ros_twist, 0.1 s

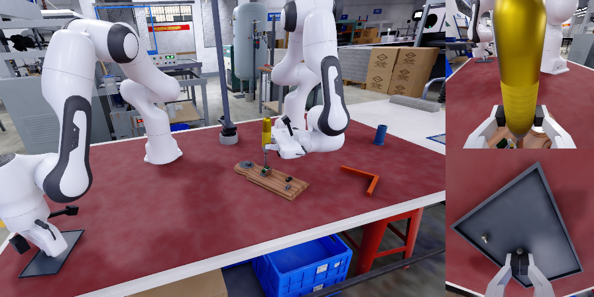R 532 -700 16, 0 0 -100, 69 72 0, 2. L 381 43 142, -26 -97 1, -97 26 0, 33. Camera 1099 -320 519, -87 22 -44, 28 96 -6

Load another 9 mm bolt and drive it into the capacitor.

right_twist: {linear: {x: -0.001, y: 0.000, z: 0.033}, angular: {x: 0.00, y: 0.00, z: 0.00}}
right_gripper: {position: 0.005}
left_twist: {linear: {x: 0.000, y: 0.000, z: 0.000}, angular: {x: 0.00, y: 0.00, z: 0.00}}
left_gripper: {position: 0.000}
